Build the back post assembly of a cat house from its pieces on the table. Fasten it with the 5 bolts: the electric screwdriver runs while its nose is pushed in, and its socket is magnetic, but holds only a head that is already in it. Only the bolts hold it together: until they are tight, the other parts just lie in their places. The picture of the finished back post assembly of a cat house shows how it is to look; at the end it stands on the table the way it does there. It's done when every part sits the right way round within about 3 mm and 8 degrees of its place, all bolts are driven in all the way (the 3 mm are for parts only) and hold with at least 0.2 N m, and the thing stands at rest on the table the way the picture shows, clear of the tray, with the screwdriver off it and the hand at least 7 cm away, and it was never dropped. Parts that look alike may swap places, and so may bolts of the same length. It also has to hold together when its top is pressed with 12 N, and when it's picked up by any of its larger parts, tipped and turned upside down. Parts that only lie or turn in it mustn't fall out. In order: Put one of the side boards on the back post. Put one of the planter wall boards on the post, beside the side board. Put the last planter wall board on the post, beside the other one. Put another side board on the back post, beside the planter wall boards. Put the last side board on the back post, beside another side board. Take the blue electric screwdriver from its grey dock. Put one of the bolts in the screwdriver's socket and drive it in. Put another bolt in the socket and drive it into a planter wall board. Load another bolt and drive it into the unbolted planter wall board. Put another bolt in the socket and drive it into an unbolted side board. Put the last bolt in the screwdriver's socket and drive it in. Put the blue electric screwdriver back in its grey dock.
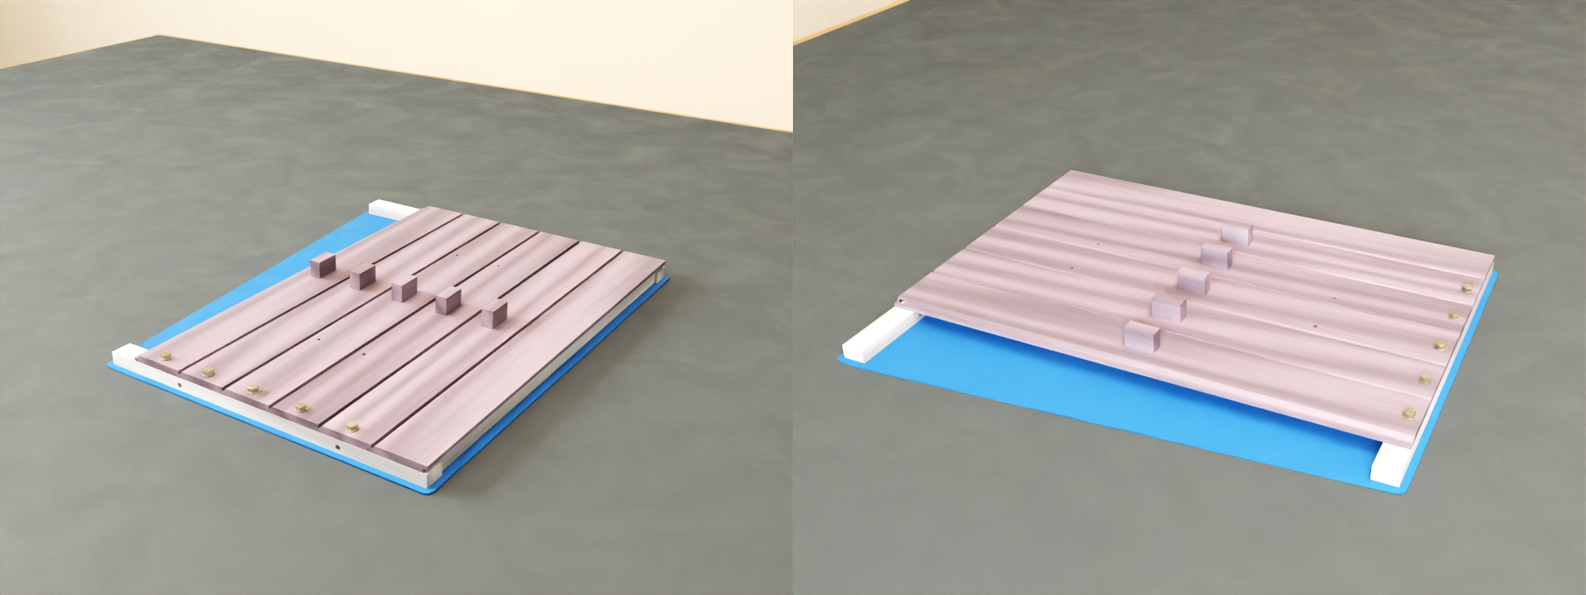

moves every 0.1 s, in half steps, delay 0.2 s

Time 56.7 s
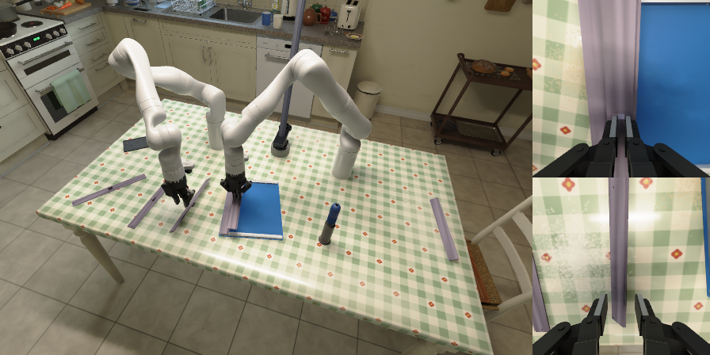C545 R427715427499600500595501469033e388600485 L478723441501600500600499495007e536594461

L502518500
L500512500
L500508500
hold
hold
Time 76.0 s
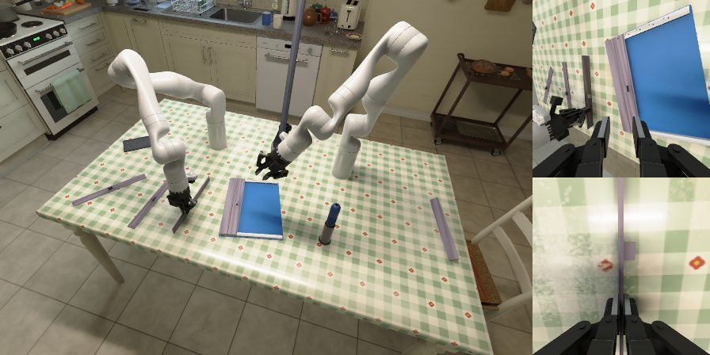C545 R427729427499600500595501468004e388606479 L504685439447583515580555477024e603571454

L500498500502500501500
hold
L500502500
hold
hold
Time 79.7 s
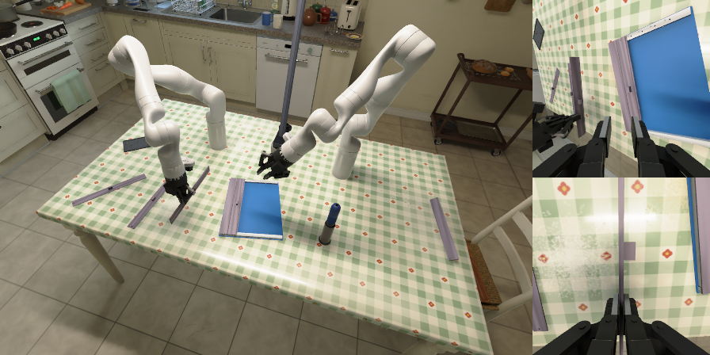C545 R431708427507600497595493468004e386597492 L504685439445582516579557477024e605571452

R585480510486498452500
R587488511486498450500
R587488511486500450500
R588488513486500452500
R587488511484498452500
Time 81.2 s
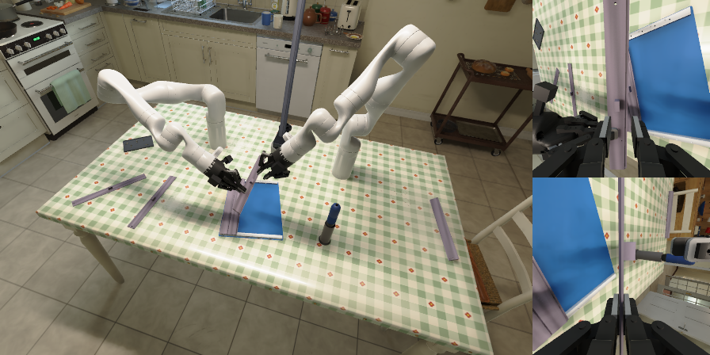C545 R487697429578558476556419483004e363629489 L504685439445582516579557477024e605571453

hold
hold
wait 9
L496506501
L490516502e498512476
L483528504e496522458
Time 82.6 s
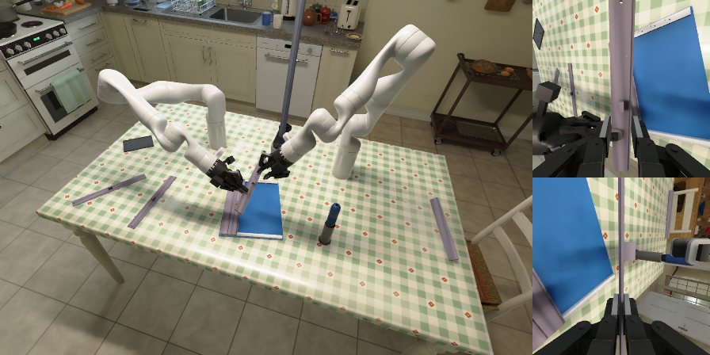C545 R488697429578558476556419483004e363629489 L504685439445582516579557477024e605571452

L477534506
L475536508e485526454
L479532505
L483526504e490522467
L486518503
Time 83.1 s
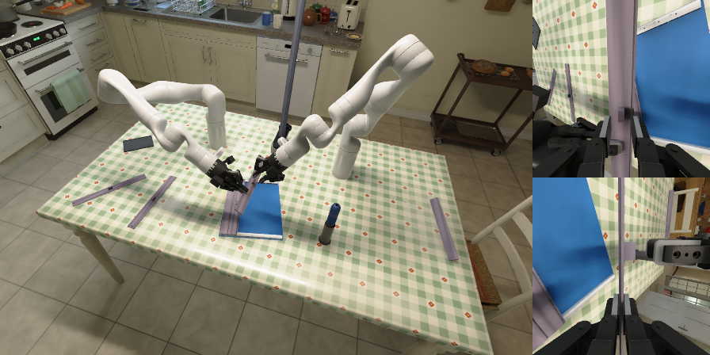C545 R488697429578558476556419483004e364629489 L499693440445582516579557477024e602578441

L492512502
hold
hold
L502500500500500500476
hold
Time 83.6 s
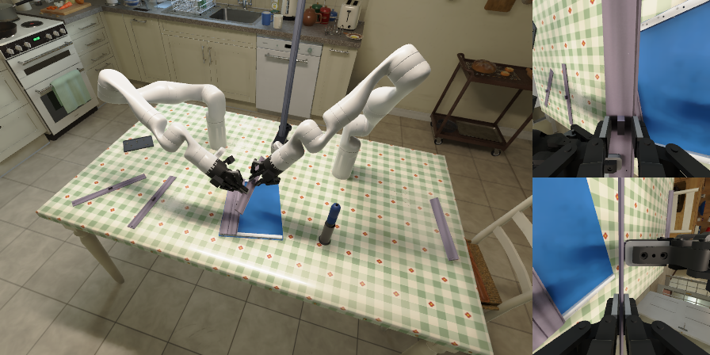C545 R488697429578558476556419483004e363629489 L497696441445582516579557477024e600580438

hold
hold
L500500500
hold
hold
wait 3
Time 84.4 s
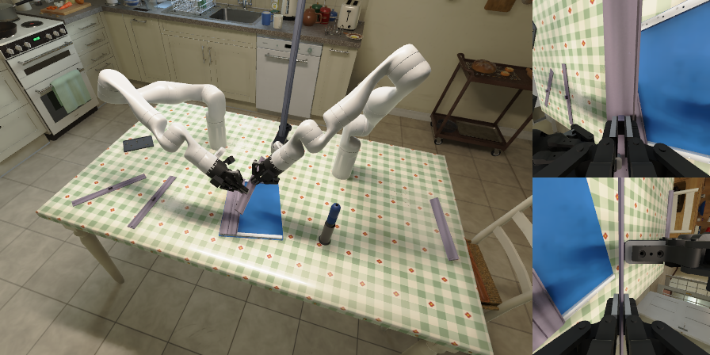C545 R488697429578558476556419483004e363629489 L497696441445582516579557477007e600580438

R500500500500500500514
hold
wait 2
R498498500
R493492504
R481484507
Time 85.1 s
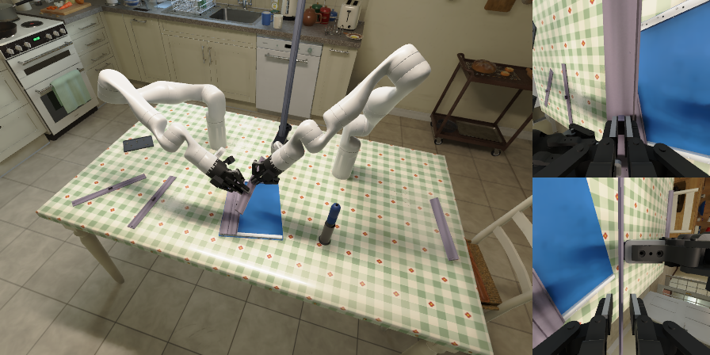C545 R488697429578558476556419483020e363629489 L497696441445582516579557477007e600580438

R466472511
R456462513
R453462512
R460470512e480496542
R471482509
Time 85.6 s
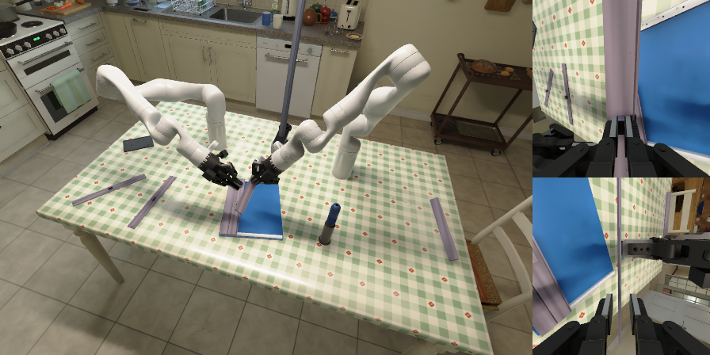C545 R479689431578558476556419483020e358628499 L497696441445582516579557477007e600580438

R483490506
R492496502
hold
R500500500
hold
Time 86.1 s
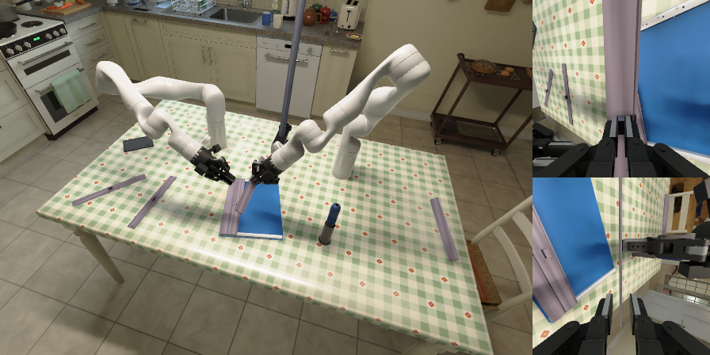C545 R475687433578558476556419483020e356628504 L497696441445582516579557477007e600580438

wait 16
R496500501500500502500 L498502500500500498500
R484504502501500506500 L496506501500498492500
R468510504502500510500 L490514500498494484500
R450514506505500513500 L486522501498492474500
R438516509506500517504 L482526502496490468500
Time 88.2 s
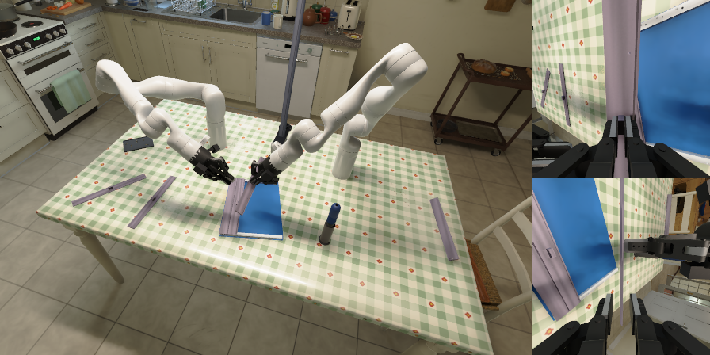C545 R471688433576561476559421482020e356626505 L496698441450585515582553478007e595578440

R430516509507500521500 L480528503493488465500
R427518512508500523500 L478528501491486463500
R423518513508500525497 L478528501491484463500
R415520513509502527500 L478534501490484461500
R413520513509500529500 L478542501490484459500
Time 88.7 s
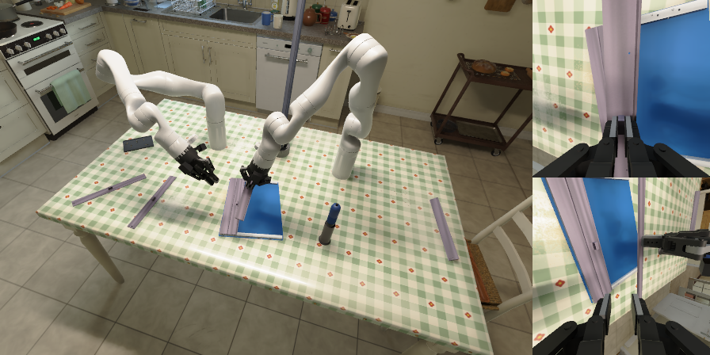C545 R453692436563575481572434478024e357618513 L491706441476597508596525487007e569578452

R402522514510500531500 L482554502489488466500
R399526517512500532500 L488566503492492477500
R395528516512502532500 L497568503495496489500
R393528516510502533500 L500556500
R391526519511500534505 L500540500
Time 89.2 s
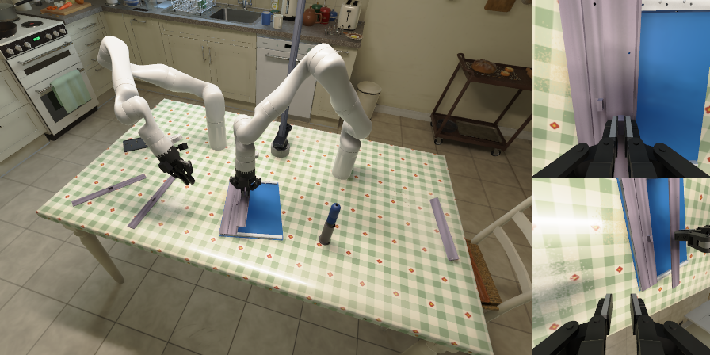C545 R428698440541590488586457472022e361609518 L487720441501600500600499495007e545589456

R393526518511500534500 L502532500
R395526518511500534500 L500524500
R393526518511502534500 L500520500
R403530516510502531500 L500512500
R421542513508500525497
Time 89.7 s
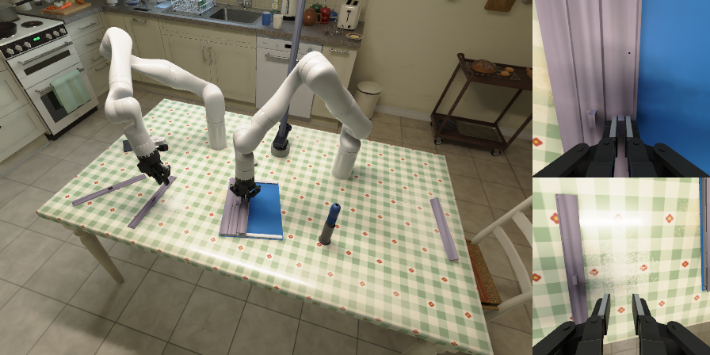C545 R400705445513599496594487468027e366602518 L487728441500600500600500495007e542592454

R446550507504500517500 L500500500
R474554502502500510500
R494546500
R502532500
R502516500
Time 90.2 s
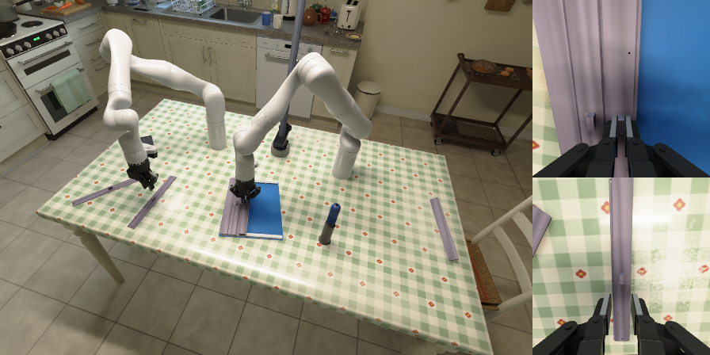C545 R388717447500600500595500468023e366604513 L487729441500600500600500495007e541593454

hold
hold
hold
hold
hold
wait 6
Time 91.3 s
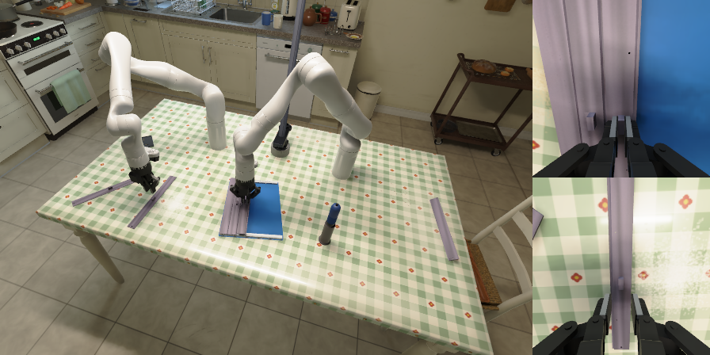C545 R388719447500600500595500468023e366605513 L487729441500600500600500495007e541593454

hold
L500504498
L500506498
L500508498
hold
L500504500
L498502500500500500514
L500502500500500500506
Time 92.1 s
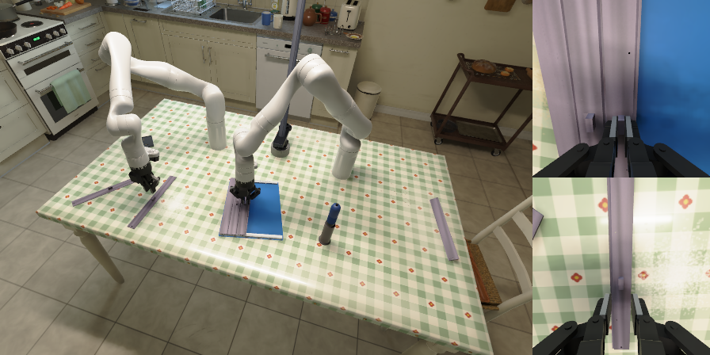C545 R388719447500600500595500468023e366605513 L487730441500600500600500495007e541593454

hold
L500500500
hold
L498500500
L496500501
L494502501
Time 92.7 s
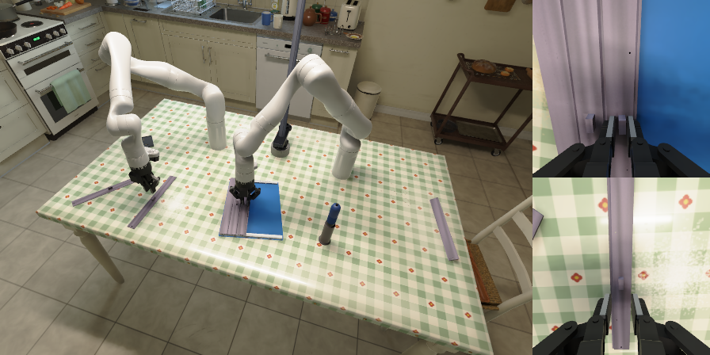C545 R388719447500600500595500468023e366605513 L487731441500600500600500495013e541594454

hold
L496502501
hold
L496500501
L498500500500500500504
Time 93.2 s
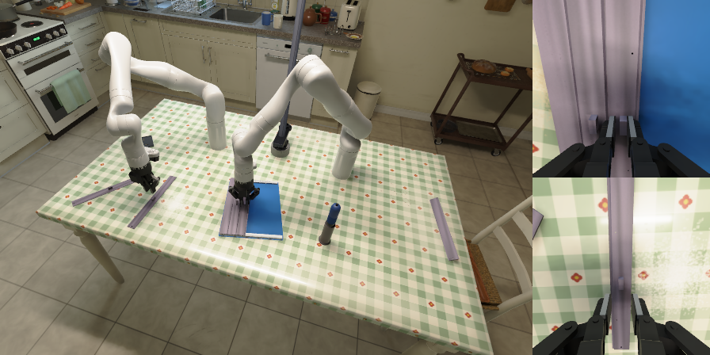C545 R388719447500600500595500468023e366605513 L486731441500600500600500495013e540594454

L502500501
L504500501
hold
L501498498500500500497
hold
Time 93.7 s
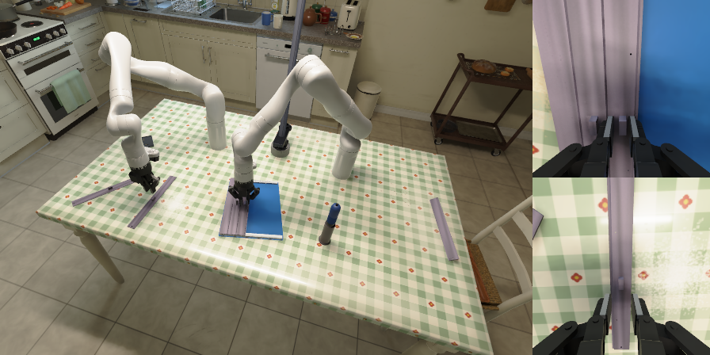C545 R388719447500600500595500468023e366605513 L486731441500600500600500495017e540594454

hold
hold
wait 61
R500510500
R500522500
R500534502
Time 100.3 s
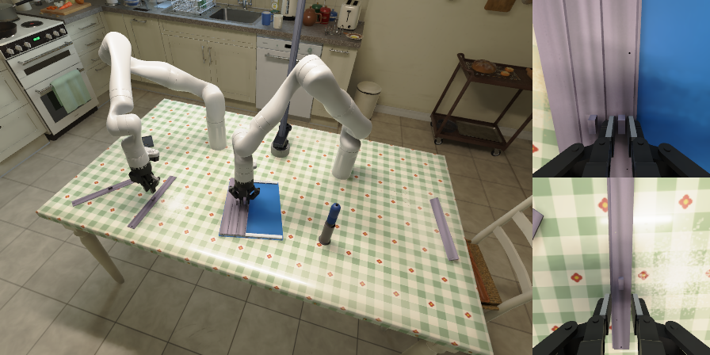C545 R388719447500600500595500468023e365605513 L486731441501600500600499495014e540594454

R498538499
R500540500
R501534498
R500526500
R498520500
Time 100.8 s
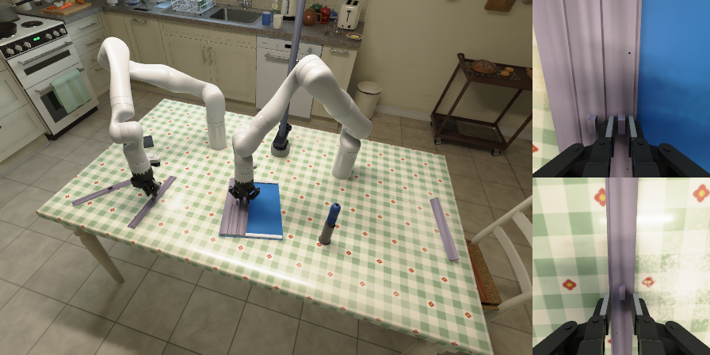C545 R388728447500600500595500468023e363610509 L486731441501600500600499495014e540594454

R500512502
hold
R500500500
R500500500500500500477
R500500500
